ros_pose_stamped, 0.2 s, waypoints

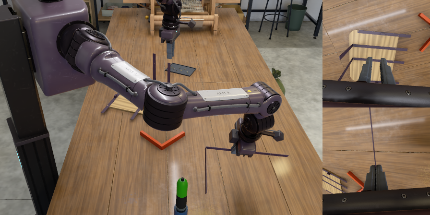R 453 -465 906, 10 42 -90, -51 -75 -41, 1. L 515 42 1025, 0 -1 -100, -77 -64 1, 16. Base. Camera -184 -1063 1655, 42 71 -57, 86 -51 0
right_pose: {position: {x: 0.4532, y: -0.4652, z: 0.9059}, orientation: {x: -0.937, y: 0.271, z: 0.011, w: 0.222}}
right_gripper: {position: 0.0006}
left_pose: {position: {x: 0.5147, y: 0.0416, z: 1.0249}, orientation: {x: 0.905, y: -0.425, z: 0.003, w: 0.006}}
left_gripper: {position: 0.0157}
base: {forward: 0.0000, left: 0.0000, turn_left: 0.000}

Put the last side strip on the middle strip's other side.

right_pose: {position: {x: 0.4590, y: -0.4162, z: 0.9091}, orientation: {x: -0.879, y: 0.388, z: 0.066, w: 0.269}}
right_gripper: {position: 0.0003}
base: {forward: 0.0000, left: 0.0001, turn_left: -0.001}
